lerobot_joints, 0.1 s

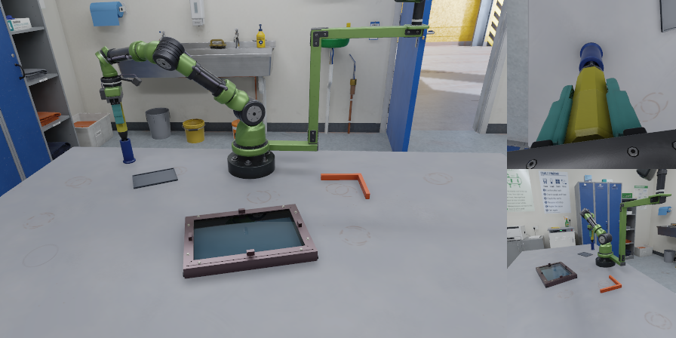R joints 58 47 -64 77 12 97 -82, -36 -487 174, 0 0 -100, 93 38 0, 34. Camera 1145 189 581, -88 -14 -45, -14 99 -4
{"j1.pos": 57.9, "j2.pos": 46.7, "j3.pos": -63.7, "j4.pos": 77.0, "j5.pos": 12.0, "j6.pos": 96.9, "j7.pos": -82.0, "grip.pos": 37}

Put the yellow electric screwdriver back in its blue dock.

{"j1.pos": 58.0, "j2.pos": 47.0, "j3.pos": -63.4, "j4.pos": 77.3, "j5.pos": 12.5, "j6.pos": 96.2, "j7.pos": -81.8, "grip.pos": 2}
